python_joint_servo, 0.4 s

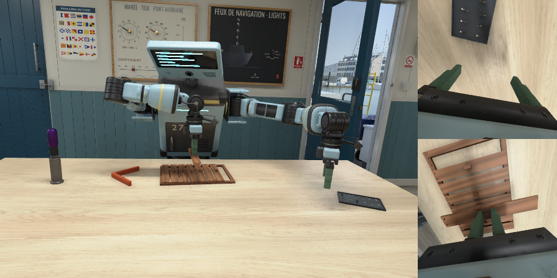R joints 139 14 -98 109 103 -81 -1, 414 4 876, 0 1 -100, 100 6 0, 17. L joints 122 43 -81 46 84 -95 -114, 653 468 848, 0 1 -100, 89 -46 0, 110. Torso joints 305. Base. Camera 1500 -58 1194, -97 11 -23, 10 99 4
right.servo_j([2.422, 0.240, -1.703, 1.896, 1.798, -1.420, -0.013])
right.gripper.move(0.017)
left.servo_j([2.124, 0.747, -1.416, 0.810, 1.461, -1.650, -1.989])
left.gripper.move(0.110)
torso.move(0.305)
base.move(0.000, 0.000, 0.000)

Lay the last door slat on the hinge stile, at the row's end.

right.servo_j([2.423, 0.237, -1.703, 1.895, 1.798, -1.421, -0.012])
right.gripper.move(0.000)
left.servo_j([2.123, 0.748, -1.415, 0.808, 1.461, -1.650, -1.995])
base.move(-0.013, 0.047, 0.000)
